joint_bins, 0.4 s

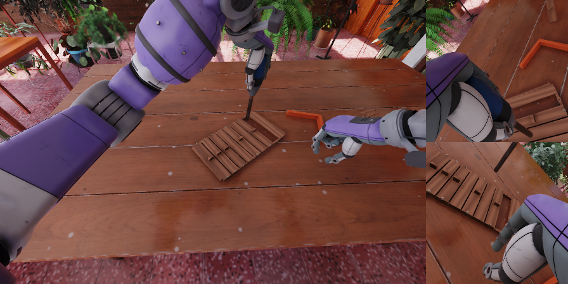R joints 71 61 -36 119 74 -70 0, 483 -197 133, 1 0 -100, 71 71 1, 9, tips 15 30 124, 15 64 125, 7 44 74, -10 40 66. L joints 100 15 -44 92 48 -95 26, 594 2 239, -4 -2 -100, -89 46 2, 26, tips 18 -26 124, 21 -69 125, 3 -67 124, -12 -65 122. Torso joints 360. Base. Head 13 50. Camera 181 17 475, 63 14 -77, 22 -97 0

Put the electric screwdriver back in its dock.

128 128 128 128 128 128 128 23 128 128 128 128 128 128 128 128 128 128 128 128 121 161 147 148 136 115 130 30 128 128 128 128 128 128 128 128 128 128 128 128 128 128 128 128 128 128
